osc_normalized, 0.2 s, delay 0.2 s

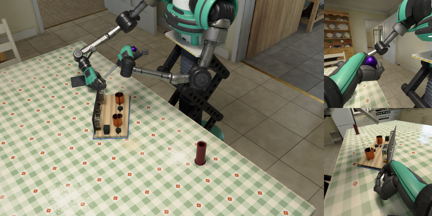R 435 -161 24, -57 34 -75, 51 86 0, 0, tips 18 38 106, 19 51 108, 7 44 68, -10 41 61, -21 40 55. L 301 -48 230, -67 -40 -62, -4 86 -51, 0, tips 35 -63 103, 20 -36 70, 5 -35 70, -9 -31 66, -21 -29 64. Base. Camera 989 1219 1069, -43 -64 -63, -83 56 -1

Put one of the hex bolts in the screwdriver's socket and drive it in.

[0.000, 0.000, 0.000, 0.000, 0.000, 0.000, 1.00, 0.000, 0.000, 0.000, 0.000, 0.000, 0.000, 0.000, 0.000, 0.000, 0.000, 0.000, 0.000, 0.000, 0.000, 0.000, -0.124, -0.047, -0.228, -0.001, -0.051, -0.142, 1.00, 0.000, 0.000, 0.000, 0.000, 0.000, 0.000, 0.000, 0.000, 0.000, 0.000, 0.000, 0.000, 0.000, 0.000, 0.000, 0.000, 0.000, 0.000]
